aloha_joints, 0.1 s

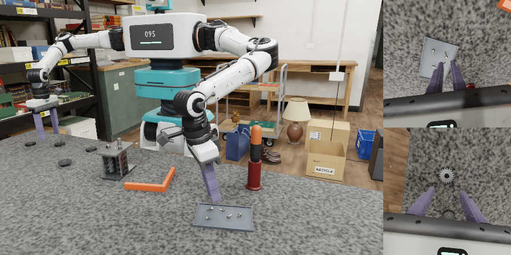R joints 83 85 -109 109 -99 66 -74, 346 -446 55, 0 0 -100, 98 17 0, 70. L joints 75 50 -94 73 80 -85 -22, 488 407 53, -16 16 -97, -73 -68 1, 19. Torso joints 385. Base. Camera 1063 647 451, -84 -44 -32, -45 89 -3
[1.316, 0.865, -1.635, 1.266, 1.404, -1.491, -0.388, 0.15, 1.448, 1.492, -1.895, 1.909, -1.736, 1.155, -1.293, 0.54, 0.385, 0.000, 0.000, 0.000]

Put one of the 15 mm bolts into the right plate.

[1.335, 0.851, -1.694, 1.252, 1.423, -1.466, -0.345, 0.15, 1.453, 1.498, -1.890, 1.915, -1.733, 1.165, -1.294, 0.54, 0.382, 0.000, 0.000, 0.000]
